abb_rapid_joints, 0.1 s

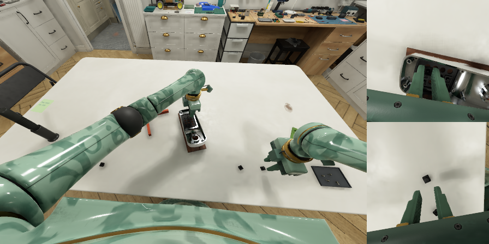R joints 41 78 -58 136 93 -96 -4, 315 -319 827, 0 0 -100, -100 -1 0, 24. L joints 67 -6 -57 52 81 -116 11, 563 -8 807, 0 0 -100, -96 -29 0, 14. Torso joints 287. Base. Camera 158 5 1311, 57 4 -82, 7 -100 0
T_ROB_R: MoveAbsJ [41.4,77.7,-58.5,136.1,92.8,-96.1,-3.8], vmax, fine, tool0;
T_ROB_R: g_MoveTo 24.4;
T_ROB_L: MoveAbsJ [67.3,-5.9,-56.7,51.7,81.4,-115.8,11.2], vmax, fine, tool0;
T_ROB_L: g_MoveTo 14.4;
Set_torso [287.5];
Set_base [0.0,0.0,0.0];

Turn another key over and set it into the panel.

T_ROB_L: MoveAbsJ [67.0,-5.9,-56.8,51.4,80.9,-115.2,10.6], vmax, fine, tool0;
T_ROB_L: g_MoveTo 9.6;
Set_base [0.0,0.3,0.0];
